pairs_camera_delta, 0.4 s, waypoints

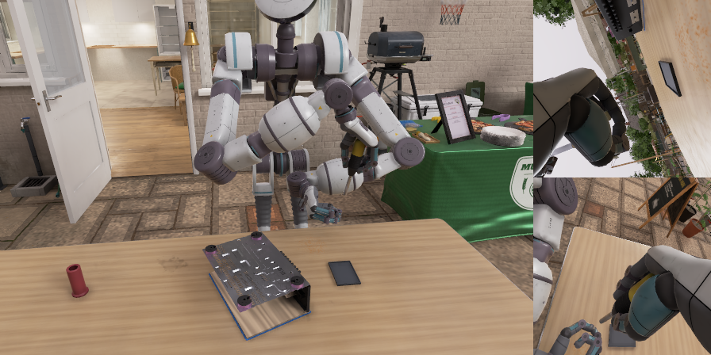R 286 -41 1146, -17 83 53, 95 27 -13, 24, tips 20 34 152, 34 77 154, 8 80 153. L 265 145 1241, 87 32 -36, 45 -23 86, 0, tips 24 -51 134, 28 -65 135, 9 -55 84. Base. Camera 782, -1 -91 -42

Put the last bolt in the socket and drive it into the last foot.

R: position x=+19 y=+56 z=+15 rotation rx=+3.8 ry=-11.9 rz=+1.9 grip=-15 thumb thumb_x=+3 thumb_y=+32 thumb_z=-12 index index_x=-2 index_y=-13 index_z=-4 middle middle_x=+0 middle_y=-17 middle_z=-8 | L: position x=+0 y=-1 z=+0 rotation rx=-0.1 ry=-0.1 rz=+0.5 thumb thumb_x=+1 thumb_y=-2 thumb_z=-1 index index_x=+1 index_y=+3 index_z=-2 middle middle_x=+0 middle_y=+0 middle_z=+0 | base forward=+0 left=-1 turn_left=+0.0
